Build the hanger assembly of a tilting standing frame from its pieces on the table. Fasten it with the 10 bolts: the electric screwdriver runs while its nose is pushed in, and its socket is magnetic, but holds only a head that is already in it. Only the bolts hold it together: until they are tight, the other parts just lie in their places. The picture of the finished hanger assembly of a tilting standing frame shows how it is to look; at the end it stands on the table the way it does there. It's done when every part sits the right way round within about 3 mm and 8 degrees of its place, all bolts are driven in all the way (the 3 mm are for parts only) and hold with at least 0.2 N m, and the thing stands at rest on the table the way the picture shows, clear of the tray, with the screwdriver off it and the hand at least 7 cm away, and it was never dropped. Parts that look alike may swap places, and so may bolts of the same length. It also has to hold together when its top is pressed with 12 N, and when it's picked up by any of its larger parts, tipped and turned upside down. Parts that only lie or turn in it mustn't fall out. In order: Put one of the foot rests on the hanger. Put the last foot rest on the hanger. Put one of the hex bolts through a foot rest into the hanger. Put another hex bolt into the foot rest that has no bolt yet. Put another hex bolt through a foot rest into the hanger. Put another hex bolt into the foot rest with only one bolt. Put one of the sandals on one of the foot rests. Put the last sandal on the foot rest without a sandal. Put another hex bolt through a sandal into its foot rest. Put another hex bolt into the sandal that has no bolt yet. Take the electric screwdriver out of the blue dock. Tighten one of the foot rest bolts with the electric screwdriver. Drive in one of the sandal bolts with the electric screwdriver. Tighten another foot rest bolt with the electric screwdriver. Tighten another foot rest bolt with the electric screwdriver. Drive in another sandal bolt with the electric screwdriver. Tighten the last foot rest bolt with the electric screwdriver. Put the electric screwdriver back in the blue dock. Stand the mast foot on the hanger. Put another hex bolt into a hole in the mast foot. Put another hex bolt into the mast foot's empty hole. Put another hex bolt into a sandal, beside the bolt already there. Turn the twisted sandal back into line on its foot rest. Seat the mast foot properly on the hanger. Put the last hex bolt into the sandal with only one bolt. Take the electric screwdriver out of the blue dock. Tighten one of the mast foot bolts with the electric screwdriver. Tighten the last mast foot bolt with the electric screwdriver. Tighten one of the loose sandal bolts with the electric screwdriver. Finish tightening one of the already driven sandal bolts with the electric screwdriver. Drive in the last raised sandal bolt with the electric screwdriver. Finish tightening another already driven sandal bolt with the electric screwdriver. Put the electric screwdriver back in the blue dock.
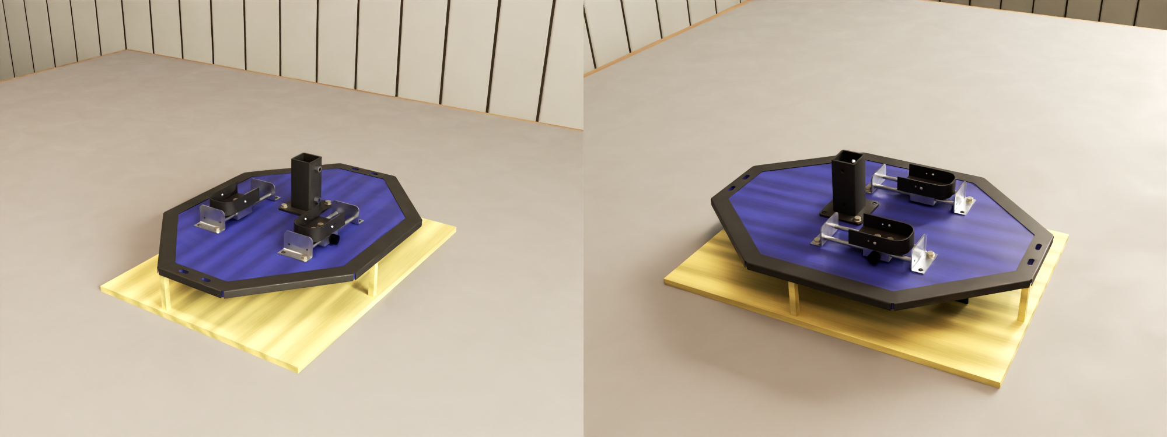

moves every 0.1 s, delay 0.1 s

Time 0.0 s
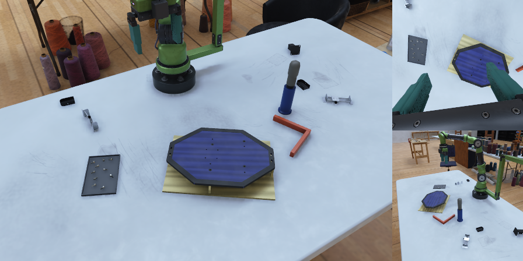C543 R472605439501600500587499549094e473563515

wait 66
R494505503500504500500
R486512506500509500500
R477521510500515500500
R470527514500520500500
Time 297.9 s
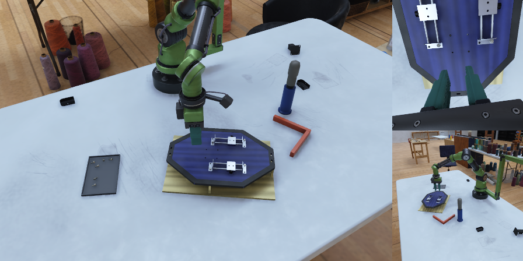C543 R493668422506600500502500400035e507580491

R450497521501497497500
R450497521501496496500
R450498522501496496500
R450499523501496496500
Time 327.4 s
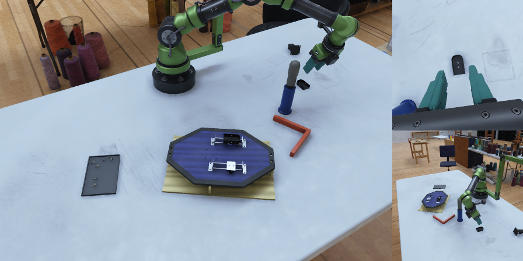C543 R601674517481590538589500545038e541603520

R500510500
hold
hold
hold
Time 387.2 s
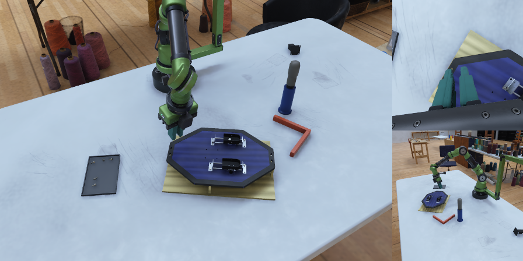C543 R475670425487598515574499567013e475575485

R448512495493472492500
R448513496494471491500
R448514496495471491500
R450516496496472490500
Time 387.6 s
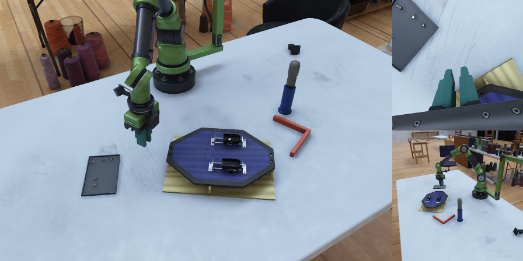C543 R455674423496600503545499589013e465575486

R451517496498472490500e467516490
R452516497499472490500e472520486
R454515498499473490500e475524483
R461513499499478492500e479523485
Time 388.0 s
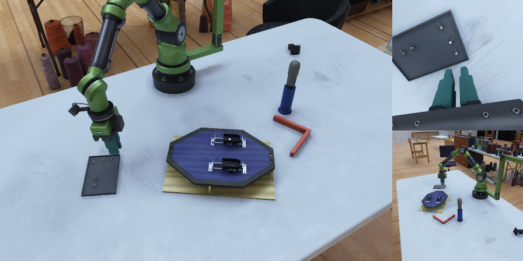C543 R434681422510599500505499600013e450581482

R472510499500484494500
R485505499500491497500e492512493
hold
hold
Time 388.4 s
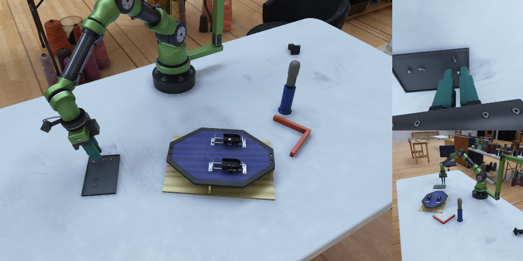C543 R421686421520598504481500598013e443589477

hold
R500500500
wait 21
R500500500500498501500
R499502500500495502500
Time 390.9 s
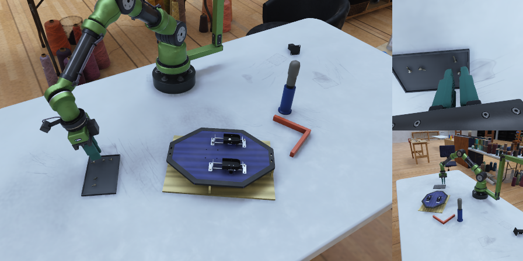C543 R421686421519598503480500598013e443589477

R499504499499492504500e507500496
R498507499498489505500
R497508500498488506500e508499496
R498508500499490505500
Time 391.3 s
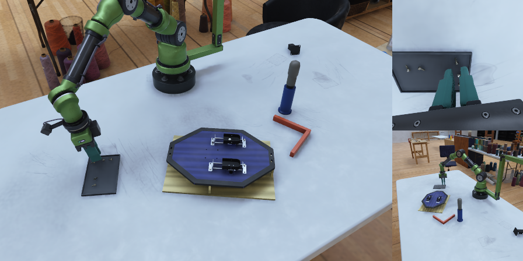C543 R421687421514599504470501595013e445589476

R499508500499494503500
R499510500
R500509500
R500505500500500500500
